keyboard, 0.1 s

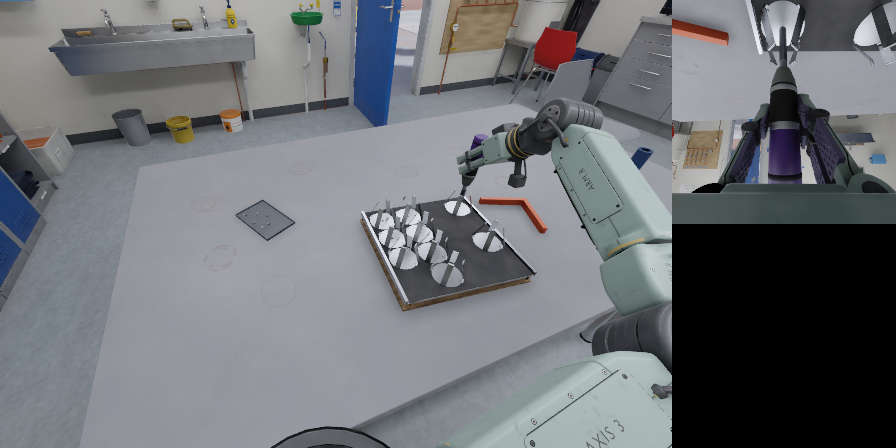R 335 375 640, -18 71 69, -97 -1 -24, 32. Base. Camera 543, 0 67 74, 100 0 0

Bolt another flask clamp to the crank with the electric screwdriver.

> f2 x12
